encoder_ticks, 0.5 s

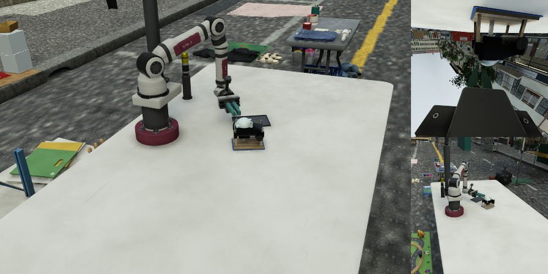R joints -59 66 113 -103 114 -36, 303 75 876, 57 -82 5, 82 58 3, 8. Camera 815 -1242 1535, -39 79 -47, 91 42 -4
1373,2802,3337,873,3341,1639,8

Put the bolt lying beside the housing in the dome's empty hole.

1372,2810,3334,878,3334,1636,0
